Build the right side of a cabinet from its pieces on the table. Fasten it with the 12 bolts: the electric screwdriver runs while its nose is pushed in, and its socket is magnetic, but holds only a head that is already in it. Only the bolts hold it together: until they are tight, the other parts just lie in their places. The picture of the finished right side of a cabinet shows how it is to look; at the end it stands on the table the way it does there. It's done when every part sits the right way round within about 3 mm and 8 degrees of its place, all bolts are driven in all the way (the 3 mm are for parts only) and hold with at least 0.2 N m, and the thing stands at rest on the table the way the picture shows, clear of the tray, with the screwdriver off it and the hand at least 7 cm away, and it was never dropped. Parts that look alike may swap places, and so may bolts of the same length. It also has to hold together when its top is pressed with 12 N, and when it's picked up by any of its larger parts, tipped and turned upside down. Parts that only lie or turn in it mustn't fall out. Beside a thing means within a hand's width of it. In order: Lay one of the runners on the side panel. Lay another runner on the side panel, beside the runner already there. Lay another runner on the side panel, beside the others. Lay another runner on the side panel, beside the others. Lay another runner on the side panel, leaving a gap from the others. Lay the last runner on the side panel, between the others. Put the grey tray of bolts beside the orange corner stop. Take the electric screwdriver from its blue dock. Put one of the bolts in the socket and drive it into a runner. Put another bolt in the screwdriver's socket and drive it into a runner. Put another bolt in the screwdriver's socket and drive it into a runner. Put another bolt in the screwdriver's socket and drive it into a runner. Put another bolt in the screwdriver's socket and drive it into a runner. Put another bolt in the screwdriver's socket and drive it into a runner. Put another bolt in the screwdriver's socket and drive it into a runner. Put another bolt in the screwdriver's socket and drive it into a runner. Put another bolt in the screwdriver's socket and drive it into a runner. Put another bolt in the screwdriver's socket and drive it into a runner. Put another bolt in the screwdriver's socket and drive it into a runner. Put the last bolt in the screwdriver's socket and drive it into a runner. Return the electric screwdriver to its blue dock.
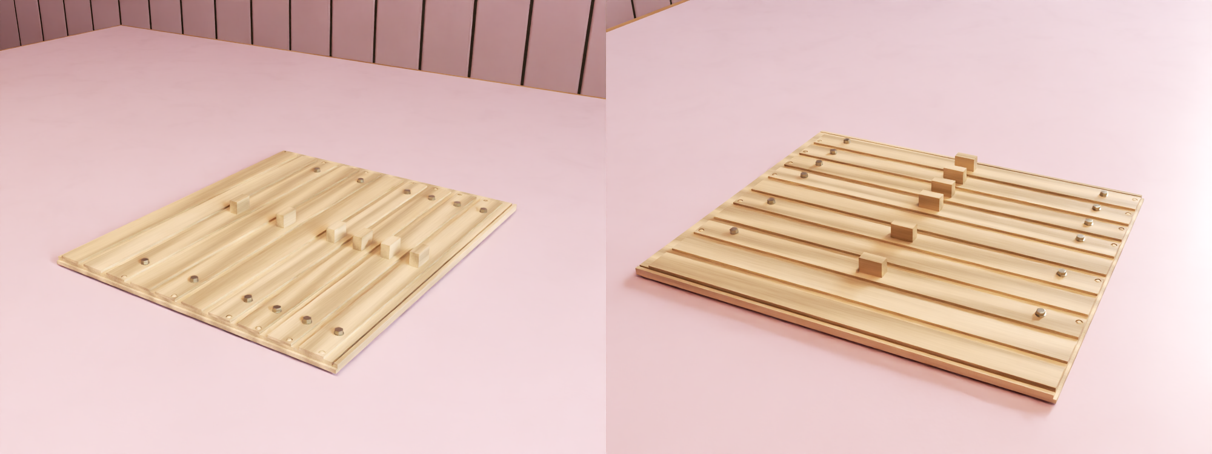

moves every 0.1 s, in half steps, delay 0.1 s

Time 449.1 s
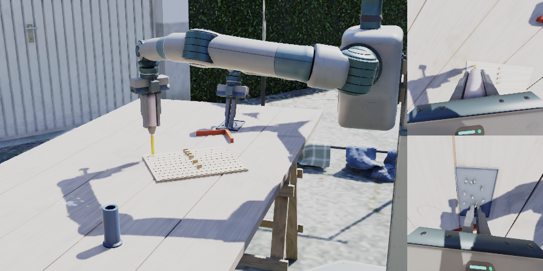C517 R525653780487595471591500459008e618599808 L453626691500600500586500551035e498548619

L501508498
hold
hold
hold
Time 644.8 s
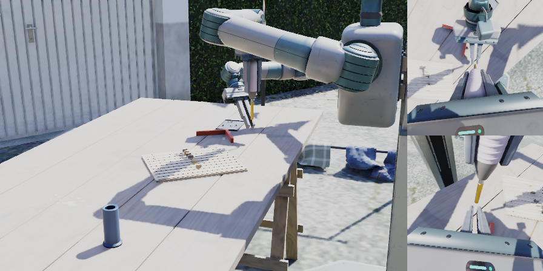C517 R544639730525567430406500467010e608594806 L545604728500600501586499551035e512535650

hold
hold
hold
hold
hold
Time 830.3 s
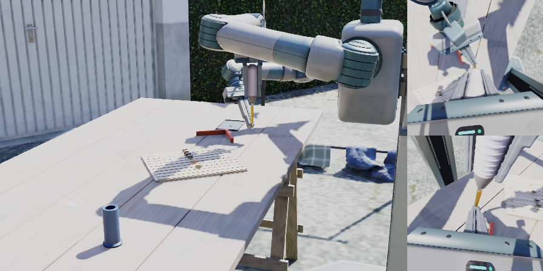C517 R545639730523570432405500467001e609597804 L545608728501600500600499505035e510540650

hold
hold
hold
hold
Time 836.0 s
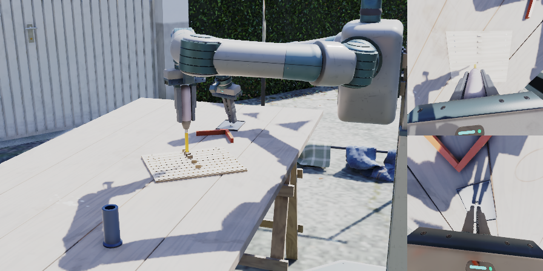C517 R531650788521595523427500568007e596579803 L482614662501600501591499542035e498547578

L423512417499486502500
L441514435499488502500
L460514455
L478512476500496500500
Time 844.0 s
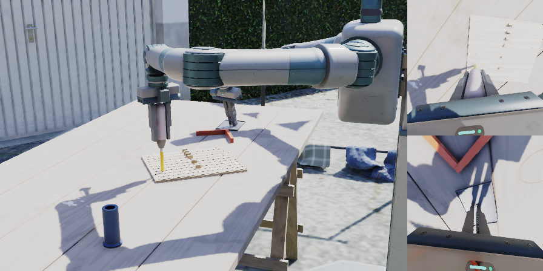C517 R531653788521595523427500568007e596581803 L464625647501600500586499551035e499554570

L504508497
R501498498500502500503 L504508500
R500498500500502500503 L502508501
R500498500500500500497
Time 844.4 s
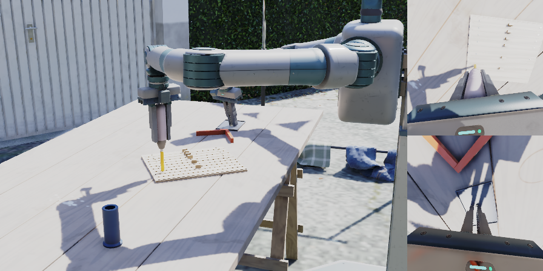C517 R532653788521595523427500568010e596581803 L464625647500600501586499551035e500554569

L501506498
hold
R501498498500500500495
hold
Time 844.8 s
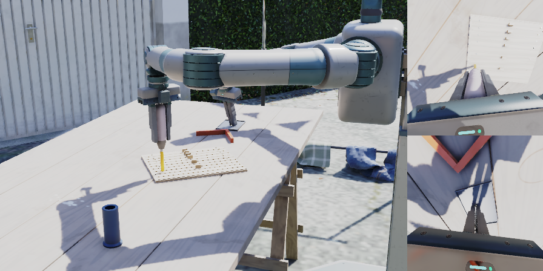C517 R531653788521595523427500568002e596581803 L464625647501600500586499551035e499554570

L501508498
hold
hold
hold
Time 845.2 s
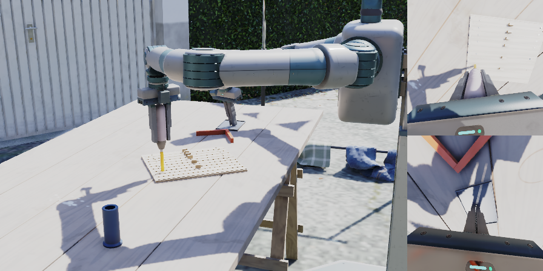C517 R531653788521595523427500568002e596581803 L464625647501600500586499551035e499554570

hold
hold
hold
hold
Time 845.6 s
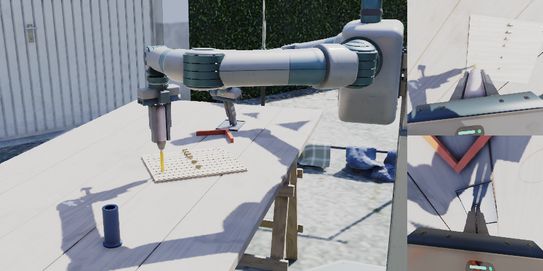C517 R531653788521595523427500568002e596581803 L464626647501600500586499551035e499554570

L503506499
hold
hold
L501508498
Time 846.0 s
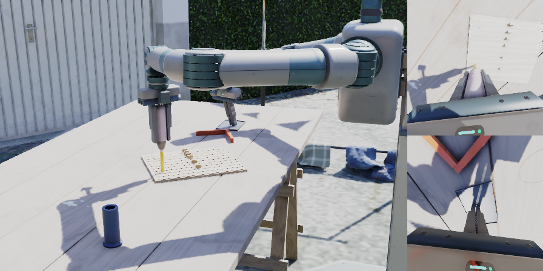C517 R531653788521595523427500568002e596581803 L464626647500600500586499551035e499554570

R503496499
R502492501
R502488501
R500484500
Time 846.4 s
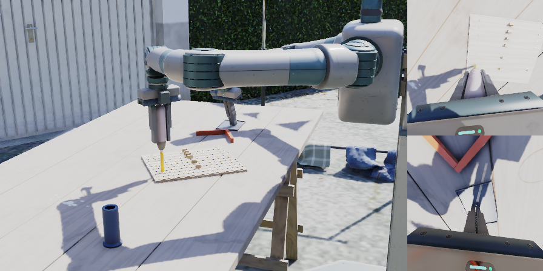C517 R531653788521595523427500568002e596581803 L464626647501600500586499551035e499554570

R501482498
R501484498
R501488498
R500492500
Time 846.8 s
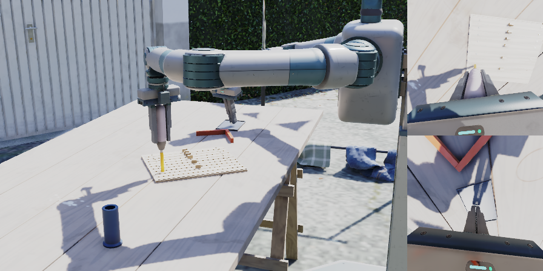C517 R531650788521595523427500568002e596580804 L464626647501600500586499551035e499555570

hold
hold
R501498498
hold
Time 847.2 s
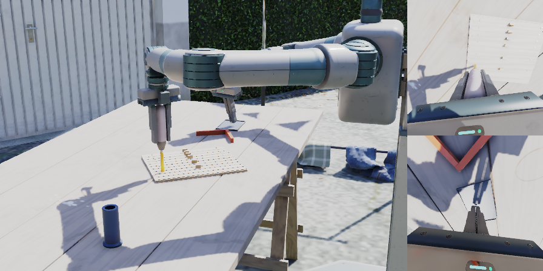C517 R531649788521595523427500568002e596580804 L464626647501600500586499551035e499555570

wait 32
R501494498 L501504498
R503486499 L501500498
R502476492494496499500 L504498500497500505500
R504470482485492495500 L509498504493500510500e496488516
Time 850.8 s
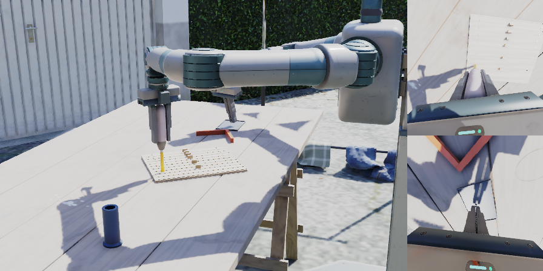C517 R531649788521595523427500568002e596580804 L464626647501600500586499551035e499554570

R507472463467482490500e497488501 L516500512484500519500
R512480444449472486500e496482503 L523502521476500526500
R517488426433464487500e501486503 L530506526469500531500
R519494413421460488500 L533508528467500535500
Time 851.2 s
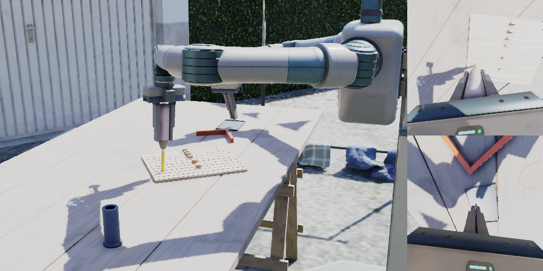C517 R532645783524596510422514561002e596577804 L466625649492599493586510550035e499551574

R519492407416458494500 L533510528468500533500
R520492405411460500500 L530510524471500530500
R519490407411462507500 L524506519478500522500
R519488411411464514500 L520496514486500515500
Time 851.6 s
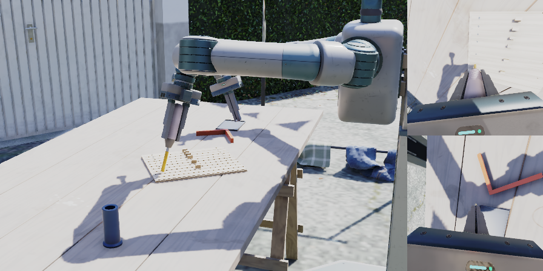C517 R536644769532591472412539527002e598580804 L471627654473592473581537546035e496548589

R519486411411466518500 L521482517
R519484411410470524500 L529466523500500500500
R519482413411476527500 L546460543504500496500
R517482417413482531500e517576479 L565460562506500492500
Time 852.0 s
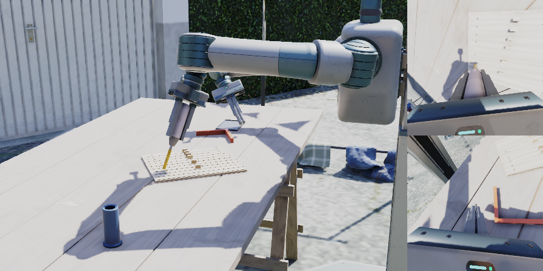C517 R539642754535569436407535487002e600591803 L475626657467589468578545543035e496547596

R516484419422488531500 L582464578510500489500
R518486419437492527500 L594466589512500488500e506488568
R520490423457496519500 L599468594513500487500
R521492430477498511500 L600468595514500485500
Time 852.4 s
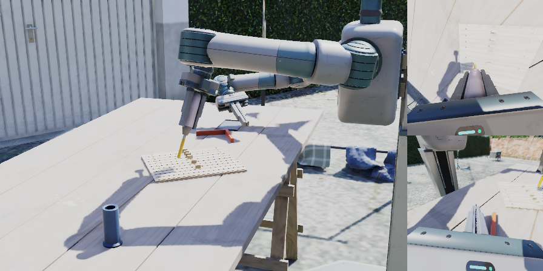C517 R541640740532539414405508468002e605603800 L487620670472592472581538545035e497545605

R519496444 L600466595514500485500
R513496460 L601466593514500485500
R509498473 L601466593514500485500
R505498485 L601468593514500485500
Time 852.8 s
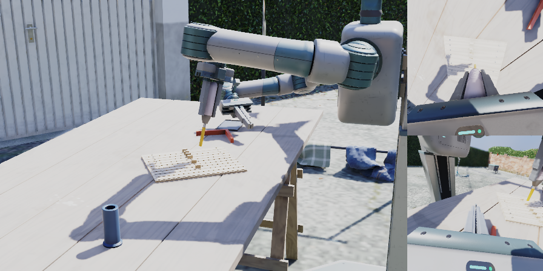C517 R544639730531531410406500467002e608608799 L503615686480596480583528548035e498543618

L601468593516500486500
L600466592515500487500
L597464593515500487500
L599462594513500487500
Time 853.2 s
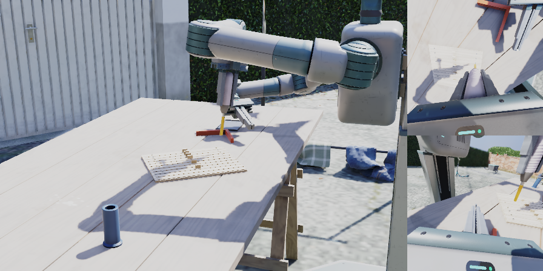C517 R545639729531531410406500467002e608608799 L520610703488598488585517550035e502542630

L597464593514500485500
L598466591514500485500
L583474579512500488500
L567484562511500492500
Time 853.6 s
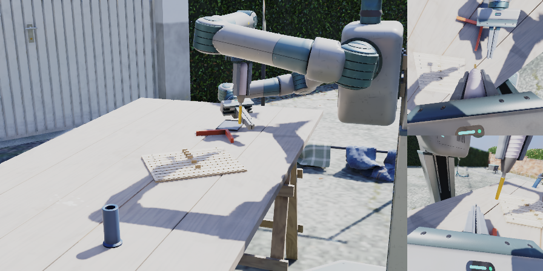C517 R545639729531531410406500467002e608608799 L536604719496600495586506551035e507541644

L543492539507500495500
L522500518
L509504504
hold
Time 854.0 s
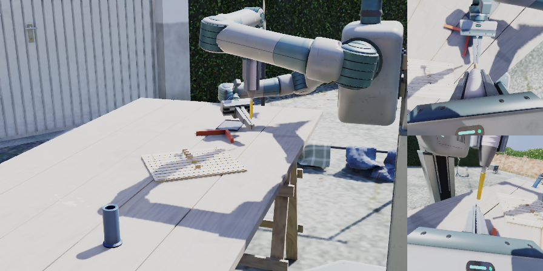C517 R545639729531531410406500467002e608608799 L545603728500600500586500551035e510542651

L502500496
hold
hold
hold
hold
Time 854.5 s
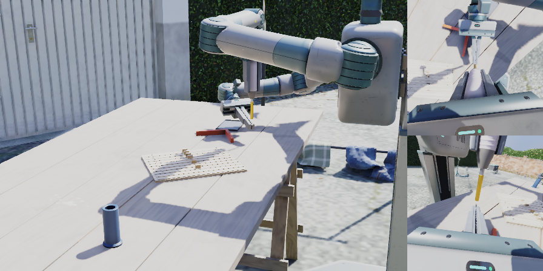C517 R545639729531531410406500467002e608608799 L545604728500600500586500551035e510542651

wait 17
L502498496
R502498501 L502504496
R501498503 L502510496
L502514496
L501514498
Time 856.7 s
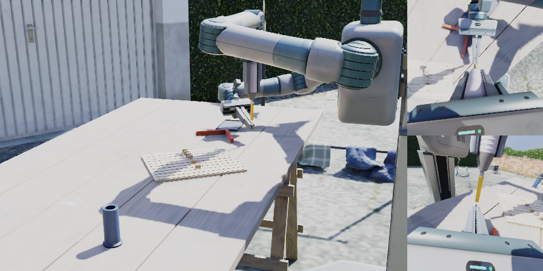C517 R545639729531531410406500467002e608608799 L545605728500600500586500551035e510543651

R501498498 L501510498
R501498498 L501506498
hold
L502502496
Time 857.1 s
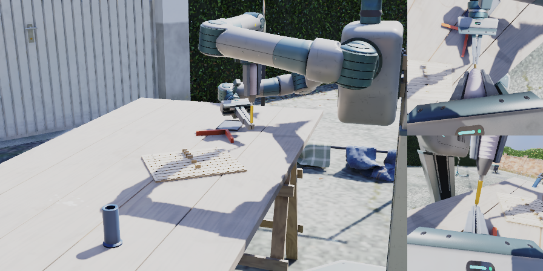C517 R545639729531532410406500467002e608608799 L545607728500600500586500551035e510544651

R502494496497500501500 L502502496
R503494495
hold
R503494495
R502494492
R501494494502500501500
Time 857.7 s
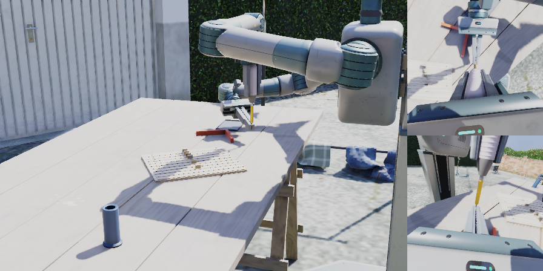C517 R545639729531531410406500467002e608608799 L545607728500600500586500551035e510545651

R500494496508500502500
R500494500515500505500 L502500496
R501494503520500505500
R500494504521500506500
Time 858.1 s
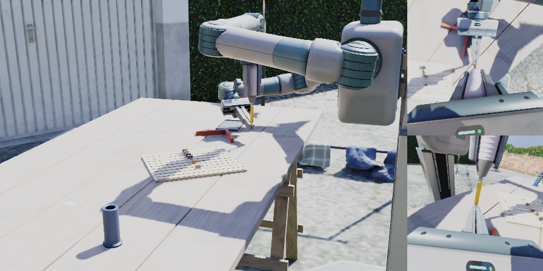C517 R545639728531535412406500467002e608607799 L545608728500600500586499551035e510545651

R500494504520500505500
R498494504517500506500
R499496502513500506500
R500496500507500504500 L502500496
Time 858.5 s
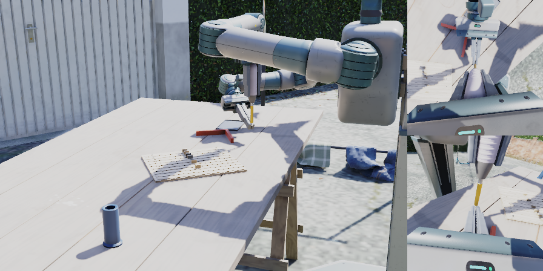C517 R545639729529547417405500467002e609603802 L545608728500600501586499551035e510545651

hold
R502494501
hold
hold
hold
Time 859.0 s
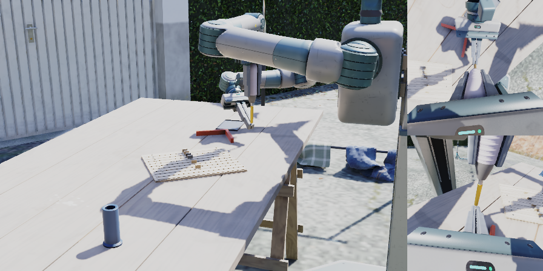C517 R545639730528551418405500467002e609602802 L545608728500600501586499551035e510545651

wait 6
L502498496498490499500
R501494498 L502498496498456499500
R500494496 L502498496498420499500
L504498497499396502500
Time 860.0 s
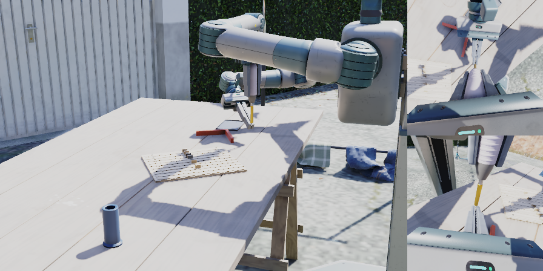C517 R545639730528551418406500467002e609602802 L545607728500600501582499557035e510544651

L504496497499412502500
L504496497500476500500
L502496496501546498500
R501498498 L501496498501592498500
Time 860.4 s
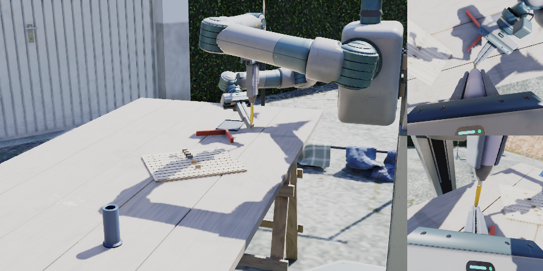C517 R545639729528550418406500467002e609602802 L545608728499600500547500588035e510542651

L501496498501608498500
L501496498500612500500
L501496498500612500500
L501496498500614500500
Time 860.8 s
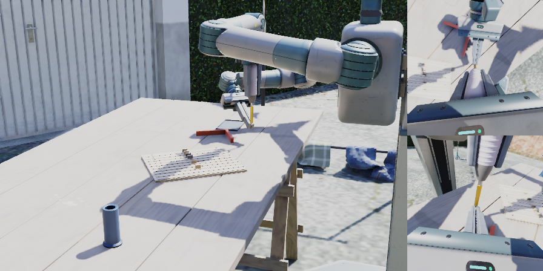C517 R544639729528550418406500467002e609602802 L545608728500600500587500549035e510545651

L502496496501596498500
L502496496501546498500
L502494496501498498500
L502494496500480500500
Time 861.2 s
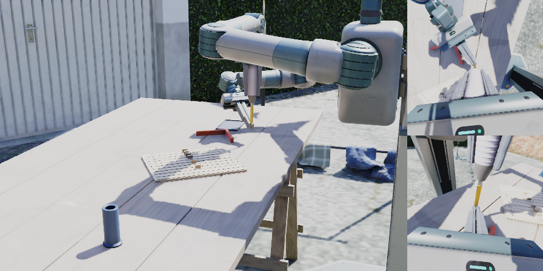C517 R545639730528550418406500467002e609602802 L545608728500600501600500495035e510547651

L501492498
hold
hold
L502494496
